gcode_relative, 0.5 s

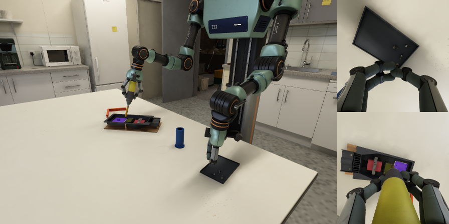R 543 -293 950, 26 -10 -96, 84 -47 28, 27, tips 0 -23 146, 12 24 146, -12 21 146. L 510 257 811, 0 -12 -99, 76 64 -8, 0, tips 0 4 129, 12 -3 130, -12 -2 129. Base. Camera 1000 611 1221, -59 -73 -35, -78 63 0

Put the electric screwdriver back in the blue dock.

T1 G91 G1 X-1.4 Y2.1 Z1.4 A0.0 B0.0 C0.0 S12.8
T2 G91 G1 X-0.9 Y1.5 Z0.1 A0.0 B0.0 C0.0 S0.4
M100 (base) -47.0 92.3 0.1
